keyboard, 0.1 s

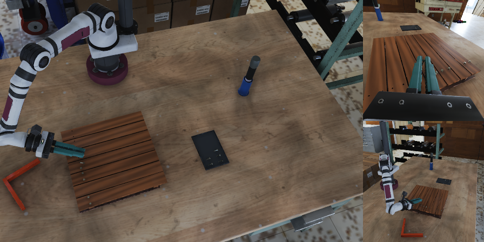R -251 1126 550, 96 28 -7, -8 1 -100, 6. Camera 1210, 7 85 52, 100 -8 0

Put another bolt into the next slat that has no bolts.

> a6 f5 w1 k1 e1 l1 x6
